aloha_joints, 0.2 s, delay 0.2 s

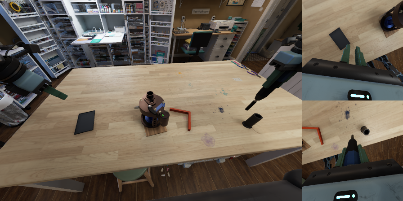R joints 121 71 -67 84 88 -115 19, 480 -525 287, -1 0 -100, -10 -100 1, 32. L joints 131 65 -84 110 96 -82 12, 522 296 273, 31 -22 -93, -57 -82 0, 17. Torso joints 380. Base. Head -6 45. Camera 205 -9 525, 70 -8 -71, -11 -99 0
[2.285, 1.127, -1.475, 1.924, 1.677, -1.427, 0.209, 0.15, 2.111, 1.240, -1.169, 1.473, 1.535, -2.013, 0.324, 0.29, 0.380, 0.000, 0.000, 0.000, -0.110, 0.784]

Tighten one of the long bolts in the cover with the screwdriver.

[2.230, 1.129, -1.454, 1.926, 1.655, -1.417, 0.207, 0.15, 2.147, 1.116, -1.206, 1.577, 1.614, -2.013, 0.492, 0.00, 0.390, 0.000, 0.000, 0.000, -0.110, 0.784]
